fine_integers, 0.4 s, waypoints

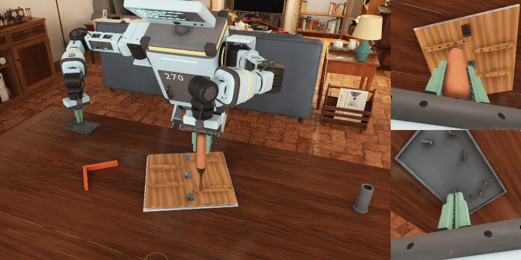R 331 -466 24, -3 -5 -100, 88 -48 0, 2. L 622 264 197, 0 -1 -100, 0 -100 1, 32. Base. Camera 1484 552 784, -82 -29 -50, -34 94 1
33103,-46609,2399,26765,15932,-699,156,62168,26396,19729,31362,-16,20,3175,0,0,0

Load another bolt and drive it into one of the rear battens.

34601,-42616,4256,27155,16921,517,0,60567,23296,22700,30737,-1955,-117,45,2,19,2
